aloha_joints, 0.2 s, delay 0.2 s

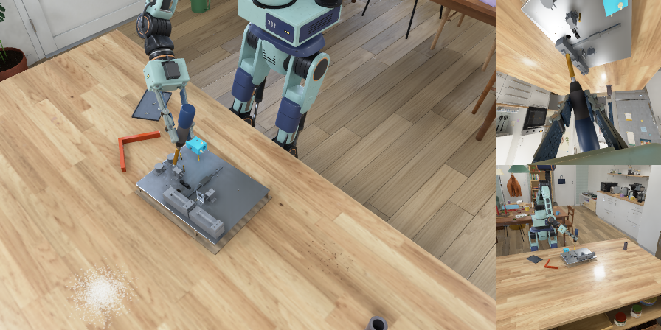R joints -7 43 -4 106 -86 -48 22, 606 238 1004, 35 74 -58, -94 25 -25, 29. Torso joints 428. Base. Camera 1014 911 1765, -45 -48 -75, -72 69 0
[-0.125, 0.742, -0.073, 1.849, -1.495, -0.833, 0.384, 0.21, 0.428, 0.000, 0.000, 0.000]

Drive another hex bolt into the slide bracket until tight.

[-0.163, 0.863, 0.032, 1.766, -1.245, -0.769, 0.529, 0.00, 0.428, 0.000, 0.000, 0.000]
